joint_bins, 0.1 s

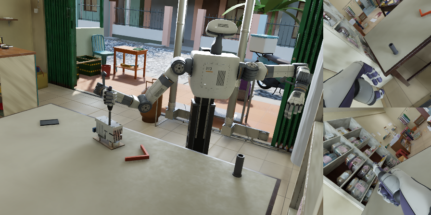R joints -6 34 64 88 112 -87 22, 375 -541 310, 39 92 -1, 92 -39 7, 0, tips 65 95 79, 23 34 66, 6 29 62, -11 32 67, -28 41 75. L joints 67 101 -63 126 103 -55 -11, 400 370 283, 0 0 -100, -82 57 0, 16, tips 15 -31 124, 23 -62 125, 6 -62 125, -10 -40 66, -21 -39 60. Torso joints 700. Base. Camera 1807 -383 778, -94 4 -34, 1 100 9

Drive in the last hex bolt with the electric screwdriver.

128 128 128 128 128 128 128 0 128 128 128 128 128 128 128 128 128 128 128 128 128 128 128 128 128 128 128 128 128 128 43 128 128 128 128 128 128 128 128 128 128 128 128 128 128 128 128 128 128 128
